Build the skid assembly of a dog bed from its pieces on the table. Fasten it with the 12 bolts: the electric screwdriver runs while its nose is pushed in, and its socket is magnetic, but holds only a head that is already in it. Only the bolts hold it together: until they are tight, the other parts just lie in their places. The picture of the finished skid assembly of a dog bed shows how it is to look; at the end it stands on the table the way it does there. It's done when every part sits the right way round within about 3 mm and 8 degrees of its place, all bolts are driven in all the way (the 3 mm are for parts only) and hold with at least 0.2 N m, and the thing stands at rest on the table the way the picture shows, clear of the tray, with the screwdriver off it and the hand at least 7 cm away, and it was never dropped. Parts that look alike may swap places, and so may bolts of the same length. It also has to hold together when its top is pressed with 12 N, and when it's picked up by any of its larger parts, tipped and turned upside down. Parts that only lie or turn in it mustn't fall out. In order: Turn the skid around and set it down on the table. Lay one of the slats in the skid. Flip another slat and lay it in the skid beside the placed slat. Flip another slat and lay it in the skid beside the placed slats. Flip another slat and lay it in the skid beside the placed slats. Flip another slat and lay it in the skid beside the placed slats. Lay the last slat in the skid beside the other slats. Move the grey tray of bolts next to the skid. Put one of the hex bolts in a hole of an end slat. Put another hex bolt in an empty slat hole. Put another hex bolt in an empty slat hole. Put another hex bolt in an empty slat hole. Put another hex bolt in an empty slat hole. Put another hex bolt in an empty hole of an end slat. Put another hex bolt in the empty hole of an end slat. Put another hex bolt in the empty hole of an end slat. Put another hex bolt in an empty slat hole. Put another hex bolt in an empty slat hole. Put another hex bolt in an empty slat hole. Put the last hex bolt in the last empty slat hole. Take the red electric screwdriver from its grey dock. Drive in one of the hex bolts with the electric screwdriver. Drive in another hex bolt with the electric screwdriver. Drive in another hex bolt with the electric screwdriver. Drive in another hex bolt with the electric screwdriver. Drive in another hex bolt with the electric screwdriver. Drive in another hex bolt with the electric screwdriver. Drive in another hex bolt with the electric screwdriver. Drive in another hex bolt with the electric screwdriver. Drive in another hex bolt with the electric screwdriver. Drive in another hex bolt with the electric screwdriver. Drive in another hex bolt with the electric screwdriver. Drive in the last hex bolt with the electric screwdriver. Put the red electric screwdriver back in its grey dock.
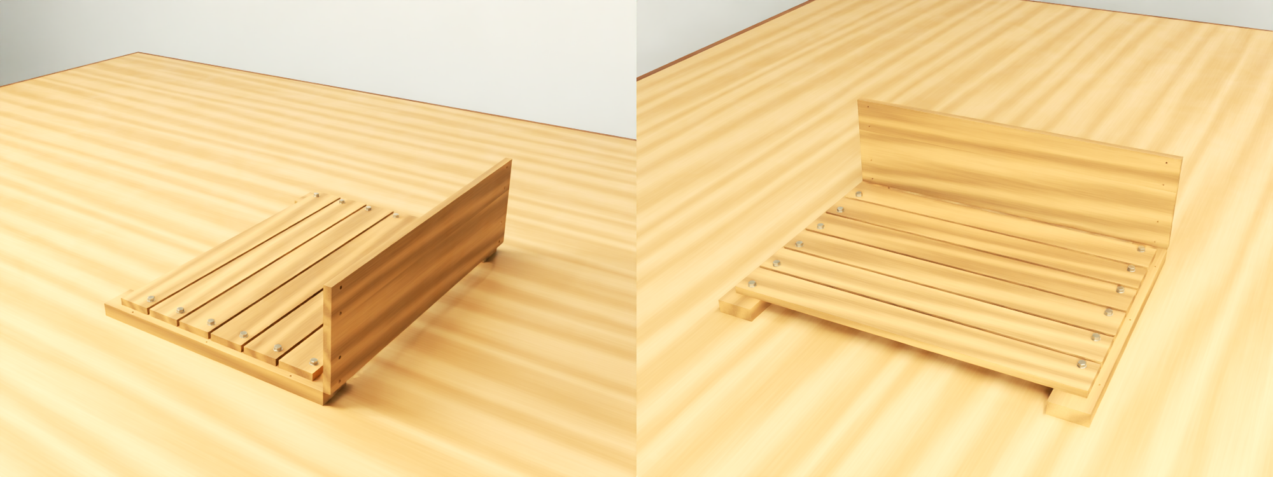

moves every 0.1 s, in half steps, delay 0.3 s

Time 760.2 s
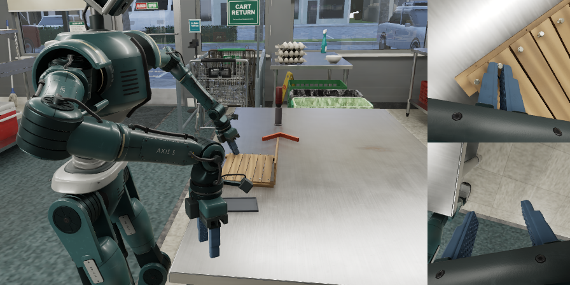C518 R493622440500600499538499408056e433541401 L519651667539591512554488417005e447544665

hold
hold
hold
hold
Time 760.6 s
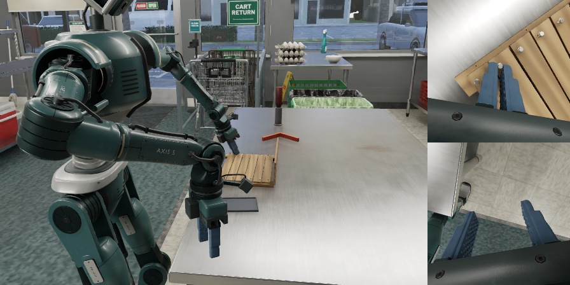C518 R493622440500600499538499408056e433541401 L519651667539591512554488417005e447544665

hold
L498502499500500500515
L498502499500500500508
L499504502
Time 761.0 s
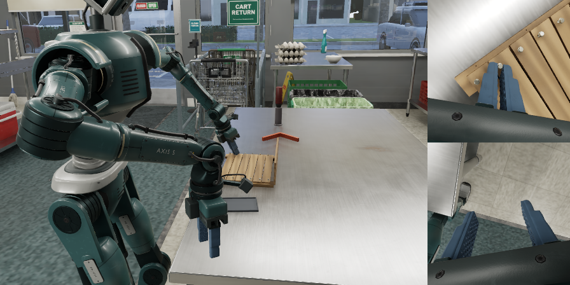C518 R493622440500600499538499408056e433541401 L519651667539591512554488417005e447544665

hold
L498498499499502502500
L498482490499506502500
L500466476499514504506
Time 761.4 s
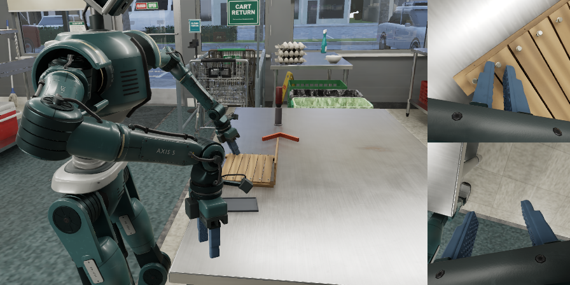C518 R493622440500600499538499408056e433541401 L519651667539591512554488417013e447544665

L497464455498524509500
L494470442498532511506
L493474438498536511500
L494474439498536511505
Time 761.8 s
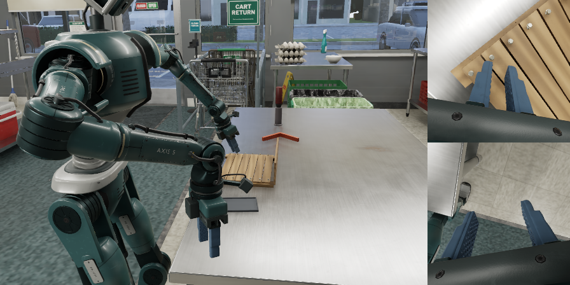C518 R493622440500600499538499408056e433541401 L518645661537593507545489411019e445541666

L495476438501534511500
L495478438502534513505
L498478438501534511500
L498476438501534511504
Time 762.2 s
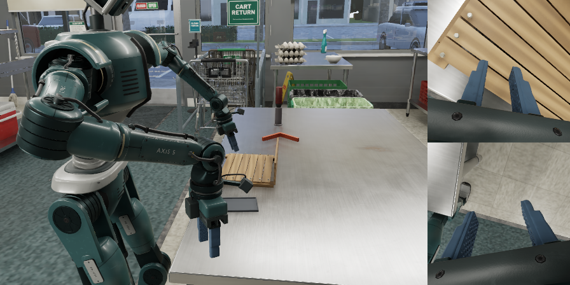C518 R493622440500600499538499408056e433541401 L516640648529596498520492402029e444539666

L495476438502534513500
L495476438505534512505
L497476439505536510500
L498476441505536510505e529510491
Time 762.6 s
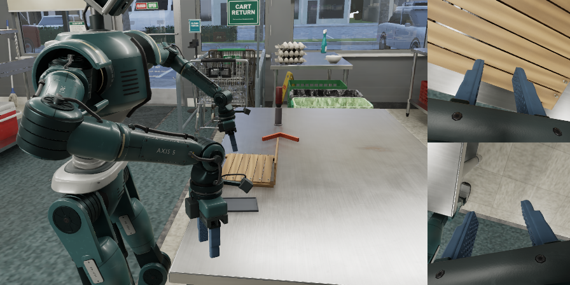C518 R493622440500600499538499408056e433541401 L515634634519598493495494400038e447541665

L497474439506534511500
L497474439506534511504
L496478441508534509500
L494478442509534508504
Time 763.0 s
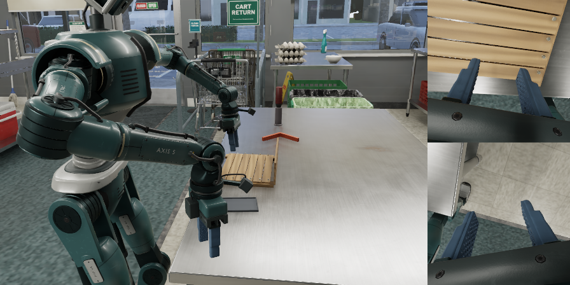C518 R493622440500600499538499408056e434540401 L514628621509599494468497405048e453543663

L497478445508532507500
L498480456506526505500
L498490477505514504500
hold
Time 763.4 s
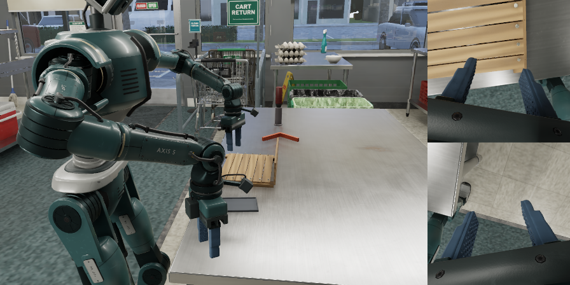C518 R493622440500600499538499408056e434540401 L513623608502600498445500417056e461548660

hold
L500500500
hold
hold
hold
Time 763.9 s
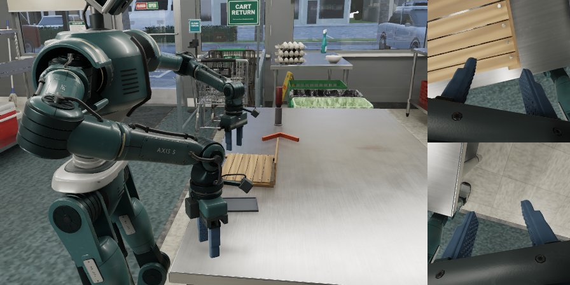C518 R493622440500600499538499408056e434540401 L513622605500600500440500420056e463549658

hold
B500502500
B500506499
B500511498
B499515498
B499518497
B499521496
B499524496
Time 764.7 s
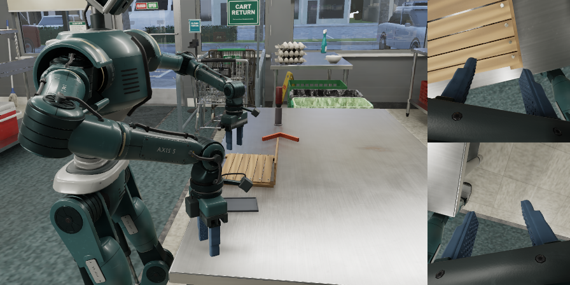C518 R493622443500600499538499407056e433540405 L513622608500600500440501420056e464549662

B499527496
B499530495
B499532495
B499534494
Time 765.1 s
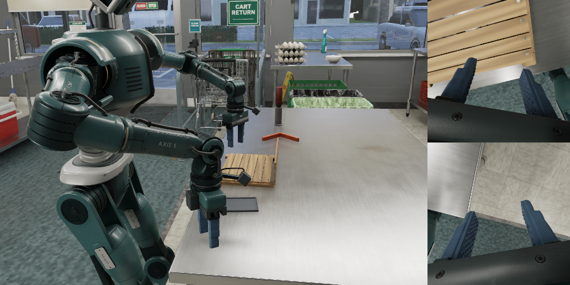C518 R492622452500600499537499407056e433540415 L515622616500600500439501421056e467549672

B499536494
B499537494
B499537494
B499537494
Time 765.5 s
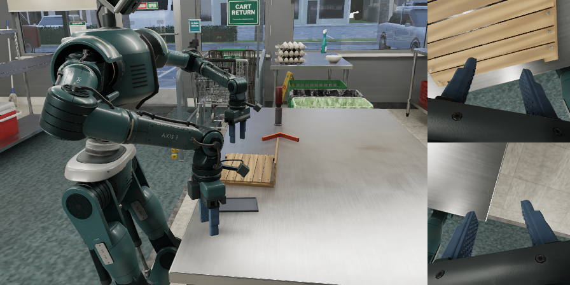C518 R492622465500600499535499406056e432540430 L518622629500600500437501422056e471549686

B499537494
B499537494
B498536494
B498534494
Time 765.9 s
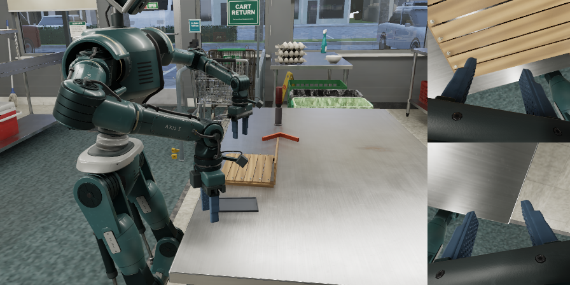C518 R493622480500600499533499406056e432540446 L521622644500600500436500423056e475549702

B499531495
B499529495
B499527496
B499524496
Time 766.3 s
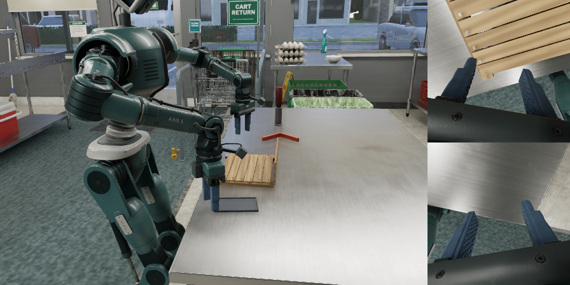C518 R493622494500600499532499405056e432540461 L524622658500600500434500424056e479549716

B500521497
B500517497
B500513498
B499509498
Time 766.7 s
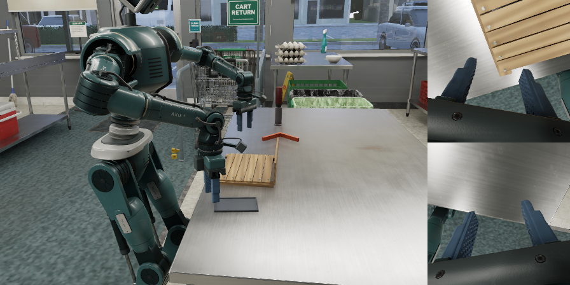C518 R494622505500600499531499405056e432540472 L527622668500600500434500425056e483549726

B499506499
hold
B500503500
B500506499
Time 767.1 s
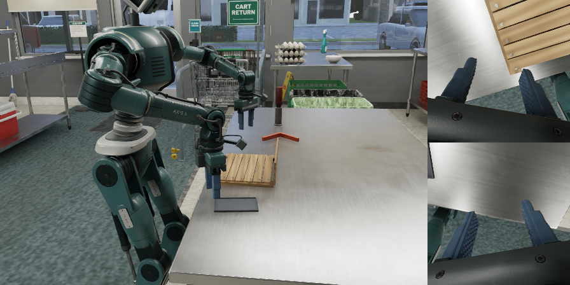C518 R494622509500600499530499405056e432540476 L528622672500600500433500426056e484549730

B499511498
B498515497
B497518497
B497522496
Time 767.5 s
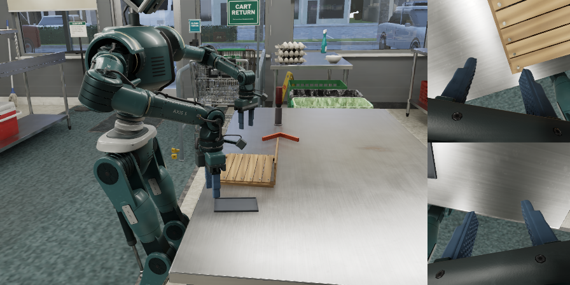C518 R494622511500600499530499405056e432540479 L529622674500600500433501426056e485549732

B497525496
B497528495
B496530495
B496532494
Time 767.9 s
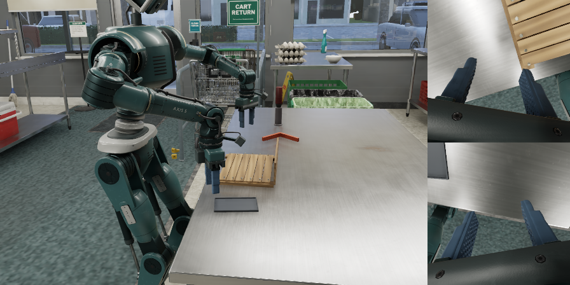C518 R494622519500600499529499404056e431540488 L530622681500600500432501427056e487549741

B495534494
B495536493
B495537493
B496537494
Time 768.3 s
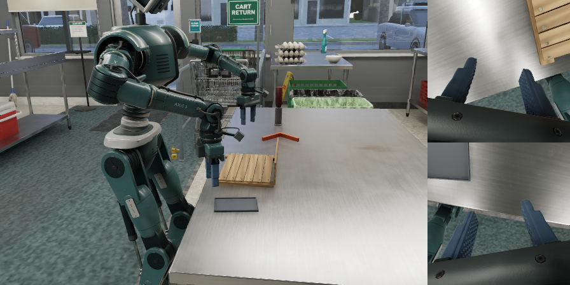C518 R493622532500600499527499404056e430540502 L533622693500600500431501428056e490549754

B496537494
B495537493
B495536493
B496535494
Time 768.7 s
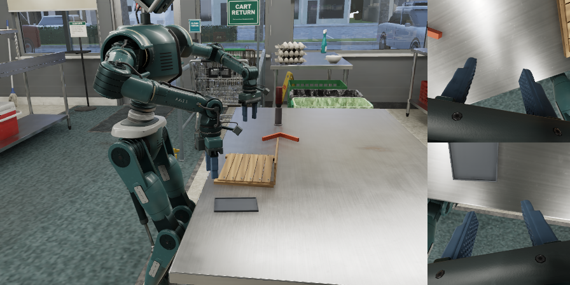C518 R493622547500600499525499403056e430540519 L536622708500600500429500429056e495549769

B496534494
B496532494
B496529495
B497526496
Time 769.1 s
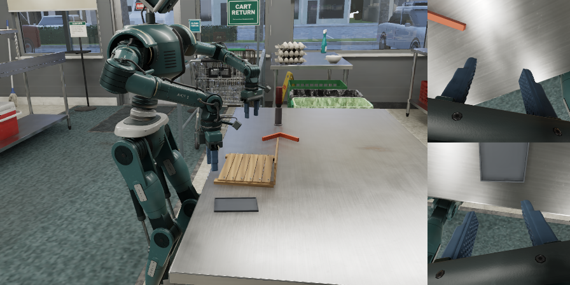C518 R494622561500600499523499403056e429540534 L539622721500600500428500431056e499549783

B497523496
B497520496
B498516497
B499512498
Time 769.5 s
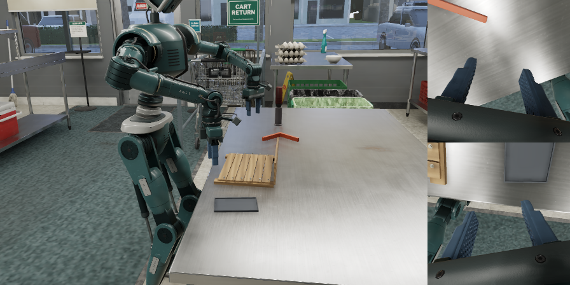C518 R494622573500600499522499402056e429540546 L542622732500600500427500432056e503549794

B499509499
hold
hold
hold
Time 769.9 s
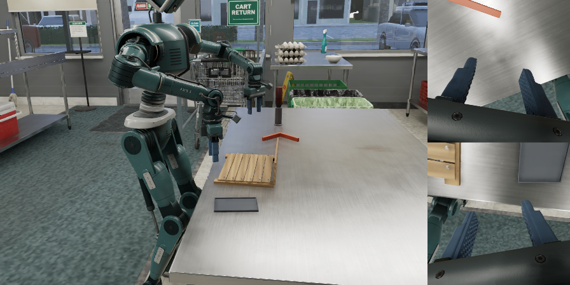C518 R494622579500600499521499402056e429540552 L544622738500600500426500432056e505549799

hold
hold
hold
hold
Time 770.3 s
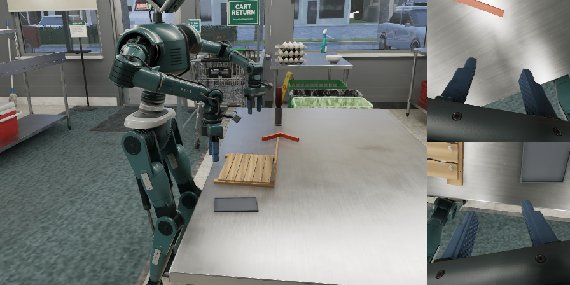C518 R494622579500600499521499402056e429540552 L544622738500600500426501432056e505549800

hold
hold
hold
hold
hold
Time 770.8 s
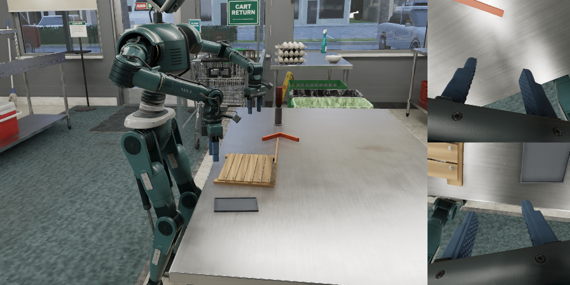C518 R494622579500600499521499402056e429540552 L544622738500600500426500432056e505549800

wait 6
L500488500
L500466500500502500500
L500444500
L501426498500502500500
L506416502500504500500
L511416512500506500500
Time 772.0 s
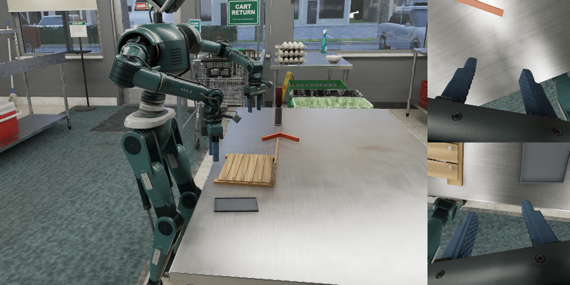C518 R494622579500600499521499402056e429540552 L544617738501600500426501433056e504547801

L521430534500508500505
L533454563502510501500
L543478582500510503500
L549492590500510500500
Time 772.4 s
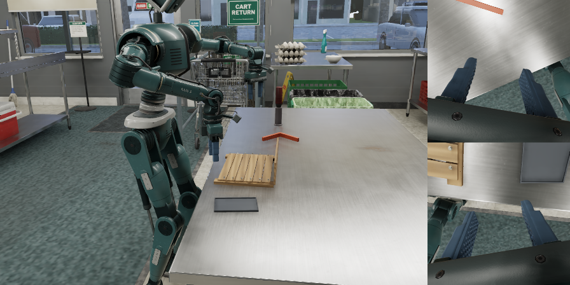C518 R494622579500600499521499402056e429540552 L546599740501600500423501436056e502542803

L549498593500512500500
L549500593500512500500
L548502591501510498500
L547504593501510498500
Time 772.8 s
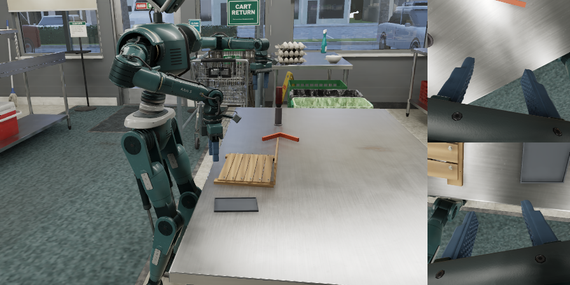C518 R494622579500600499521499402056e429540552 L555594758500600500418500442061e497539806

L548502594501512498504
L551500591501512498500
L551500588500510500500
L551502588500510500500e534504479
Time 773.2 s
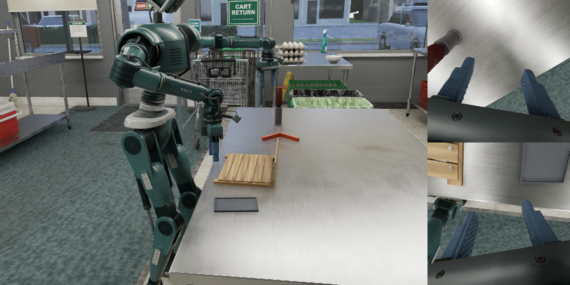C518 R494622579500600499521499402056e429540552 L566595779500600500414500449061e497539806

L547502580501510498500
L539500568501510498500
L527500545
L513500519
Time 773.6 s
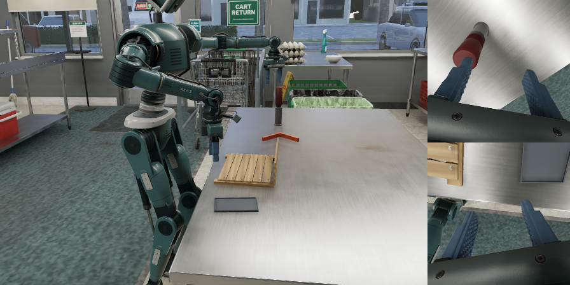C518 R494622579500600499521499402056e429540552 L577595799500600499410499456065e504540802

hold
hold
L500500500503500500500
hold
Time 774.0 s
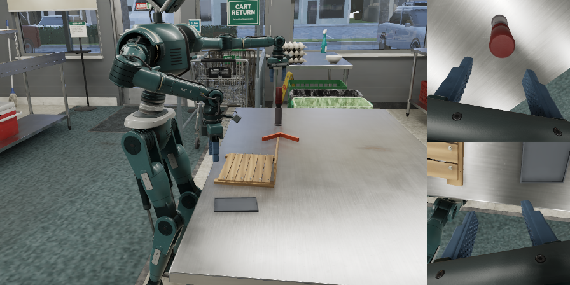C518 R494622579500600499521499402056e429540552 L582595807500600499408500460065e508541799

hold
hold
hold
hold
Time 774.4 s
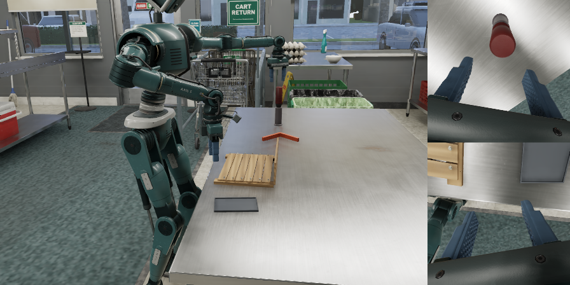C518 R494622579500600499521499402056e429540552 L582595807500600500408500460065e508541799

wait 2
L501502498500500500503
L505512491
L508524478500500500492
L508542475
L506558481500500500493
L501568490
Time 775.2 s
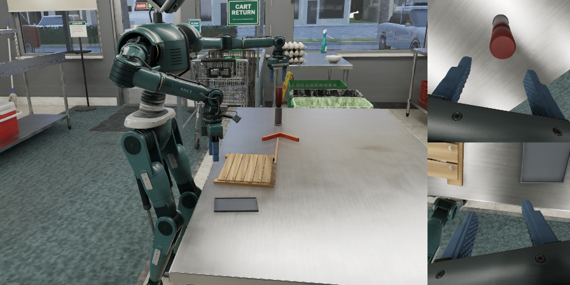C518 R494622579500600499521499402056e429540552 L583597806500600500408500460066e509542798

L500570497
L502564501
L502556501
L502538501
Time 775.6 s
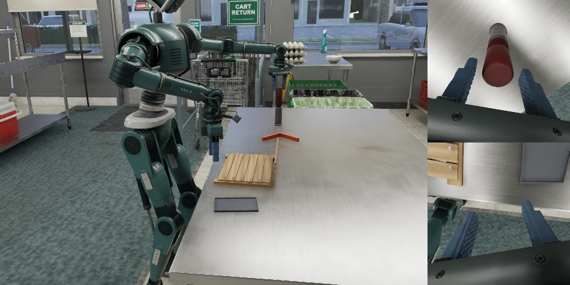C518 R494622579500600499521499402056e429540552 L583610802500600500409500460054e510547796

L502514501500500500503
hold
L500498500500500500494
hold
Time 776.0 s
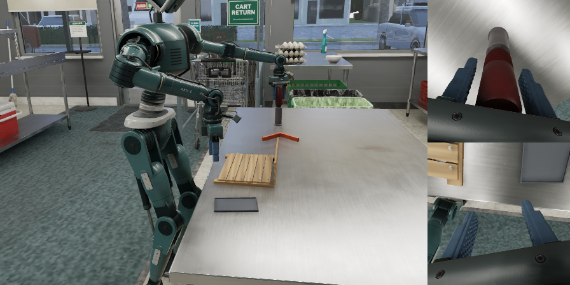C518 R494622579500600499521499402056e429540552 L584620802500600500409500460055e511550794

hold
L500500500
hold
hold
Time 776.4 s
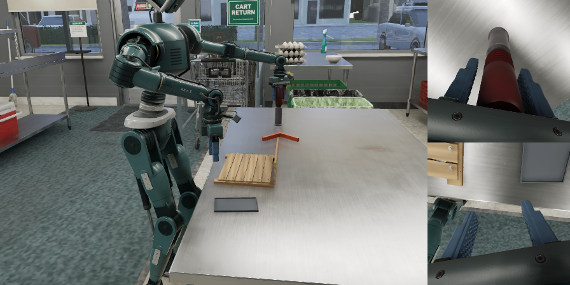C518 R494622579500600499521499402056e429540552 L584620802500600500409500460051e512550794

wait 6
L500500500500500500460
L500500500500500500460
L500500500500500500460
L500500500500502500460
hold
L500500500500500500500
L500488500
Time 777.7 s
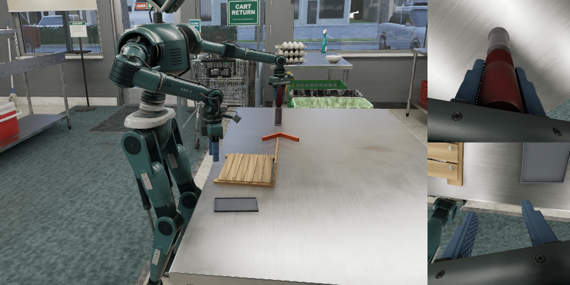C518 R494622579500600499521499402056e429540552 L584620802500600500408500460037e512550794

L501466498
L500440497
L497420497
L500414500498500499500e491466513
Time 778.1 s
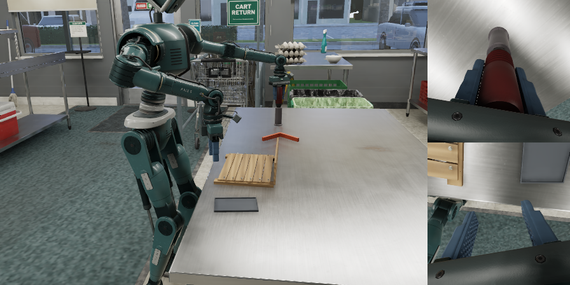C518 R494622580500600499521499402056e429540552 L584617802500600500408500460037e511549794

L502414501
L495420496500502500500
L487428484500504500500
L473448464500506500500
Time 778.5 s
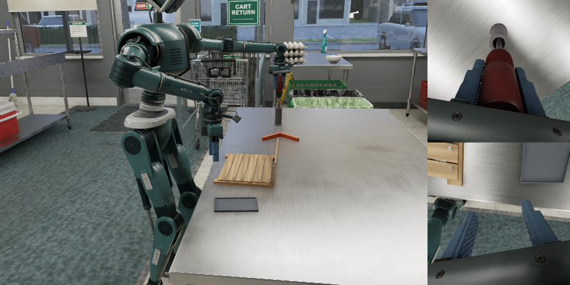C518 R494622579500600499521499402056e429540552 L584599802501600499408500460037e509542797

L453474441500512500500
L442492429500516500500
L441498425499516502500
L443500422499514502500
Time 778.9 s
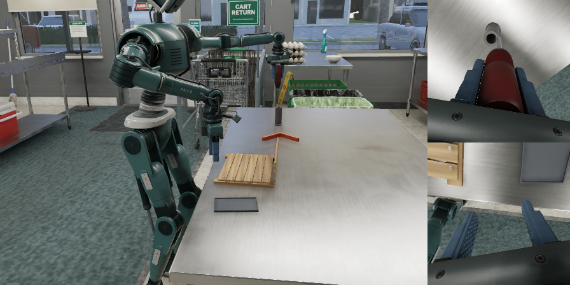C518 R494622579500600499521499402056e429540552 L578588795501600500406501465037e503539802

L446500422499514502500
L443498422499516502500
L442498421497516500500
L442498421497516500500
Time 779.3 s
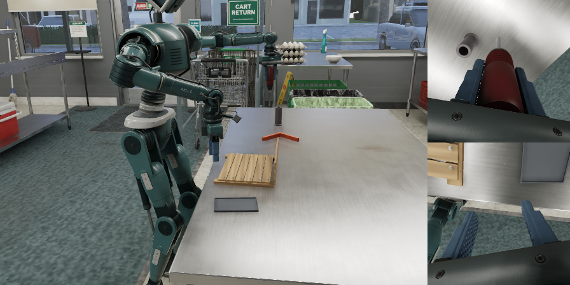C518 R494622579500600499521499402056e429540552 L565588778501600500403501476037e496537807

L442498421499514502500
L449500427499512502500
L460500442499512502500
L473500464500508500500
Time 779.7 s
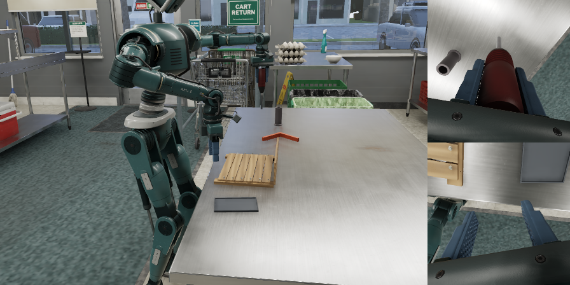C518 R494622579500600499521499402056e429540552 L552588761501600500401501488037e494537808

L487498484500504500500
hold
hold
hold
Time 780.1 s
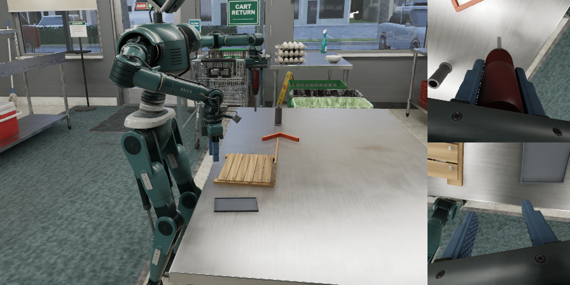C518 R494622579500600499521499402056e429540552 L546588753501600500400501494037e495537807

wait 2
B500498501
B501495502
B501490503
B501486504
B501483506
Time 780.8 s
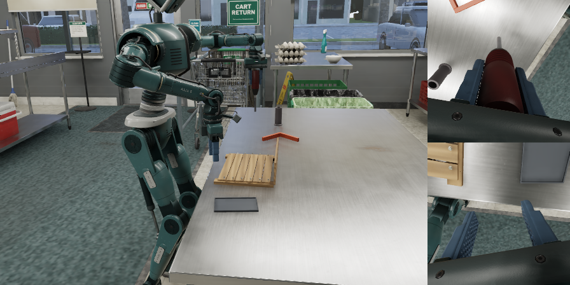C518 R494622579500600499521499402056e429540551 L546588753500600499400500494037e494537807

B502480507
B503477508
B503474508
B503471509
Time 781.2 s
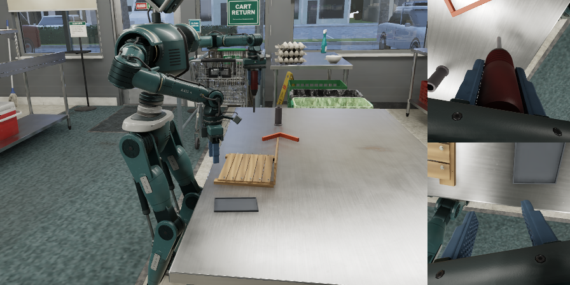C518 R495622574500600499523499403056e430540544 L543588748500600500400500492037e491537800

B503468511
B503467512
B504465512
L500498500 B504464512
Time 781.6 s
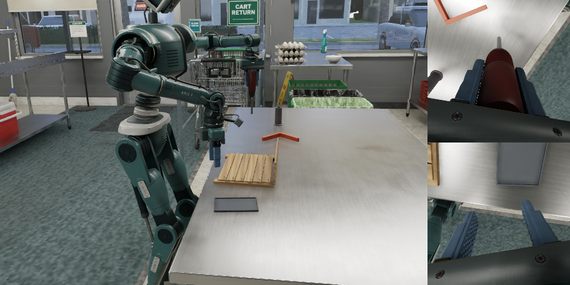C518 R495622564500600499525499403056e432540531 L539588739500600500401500490037e485537790

B504463512
B504463512
B504463512
B504463513
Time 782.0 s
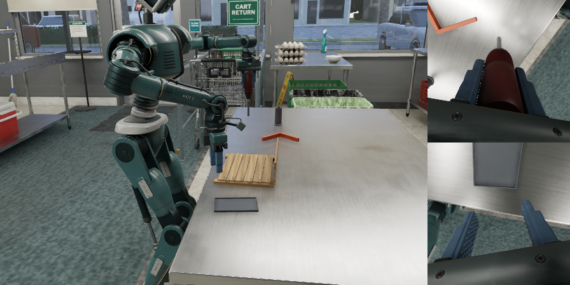C518 R497622551500600499529499404056e435540516 L534588727501600500401500486037e478537776

B504463512
B503465512
B503467511
B503468511
